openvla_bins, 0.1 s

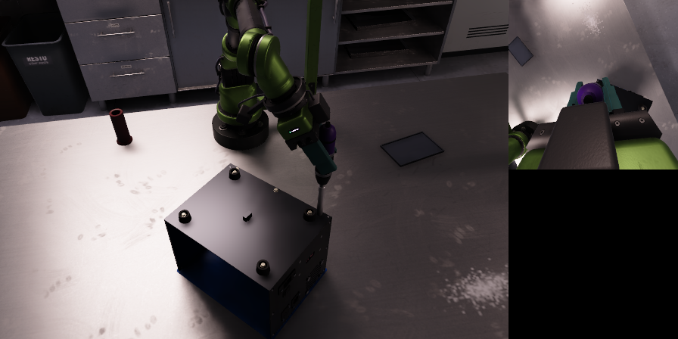R 123 -20 741, 54 66 53, -13 68 -72, 34. Camera 1587, -4 -72 -69

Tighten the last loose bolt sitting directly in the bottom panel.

128 128 128 128 128 128 0
